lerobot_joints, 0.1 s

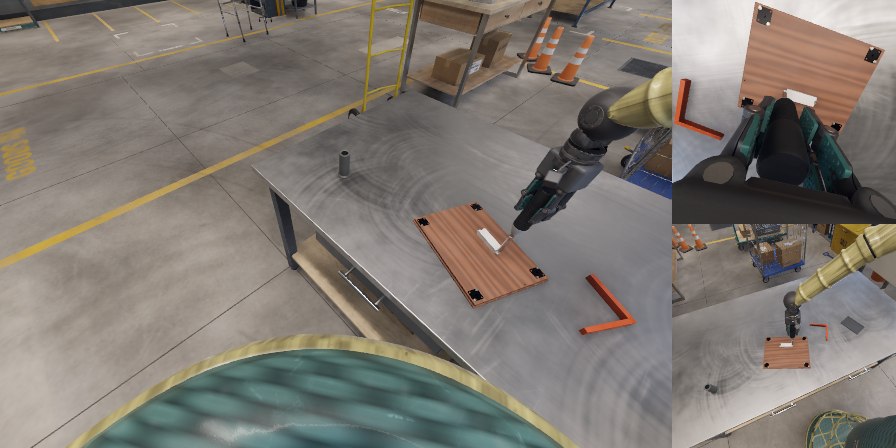R joints 153 30 4 116 138 45 83, 642 -360 196, -1 1 -100, 87 50 0, 34. Torso joints 579. Camera 126 14 663, 63 12 -77, 19 -98 0
{"j1.pos": 153.0, "j2.pos": 29.6, "j3.pos": 4.2, "j4.pos": 116.0, "j5.pos": 137.6, "j6.pos": 44.6, "j7.pos": 82.8, "grip.pos": 31, "t1.pos": 579.3}

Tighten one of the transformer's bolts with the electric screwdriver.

{"j1.pos": 153.1, "j2.pos": 29.6, "j3.pos": 4.2, "j4.pos": 116.0, "j5.pos": 137.6, "j6.pos": 44.6, "j7.pos": 82.8, "grip.pos": 22, "t1.pos": 579.4}
